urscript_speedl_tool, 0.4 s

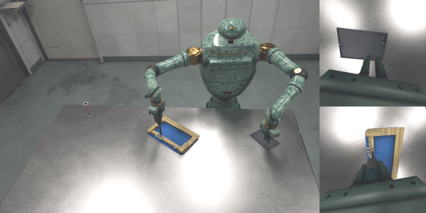R -124 1097 1124, -1 100 1, 53 0 85, 35. L 517 1232 1006, 1 100 0, 37 0 -93, 16. Base. Camera 1282, -7 66 74, 99 11 0

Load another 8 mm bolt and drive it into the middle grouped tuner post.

speedl(in_tool([0.000, 0.001, 0.004, 0.00, 0.00, 0.00]), a=5) # right
rq_move(196) # right
speedl(in_tool([0.000, 0.000, 0.000, 0.00, 0.00, 0.00]), a=5) # left
rq_move(219) # left
set_base([0.000, 0.000, 0.000])
